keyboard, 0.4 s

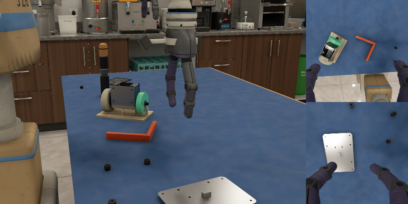R 52 185 650, -1 100 -1, -33 0 94, 60, tips 0 -45 151, 0 32 151. L -11 18 1023, 0 100 0, 25 0 -97, 126, tips 0 75 146, 0 -74 147. Base. Camera 1139, 0 27 96, 100 0 0

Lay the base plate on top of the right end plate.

R> d42 f72 s41 q4 x43 thumb 0 21 -7 index 0 -17 -8
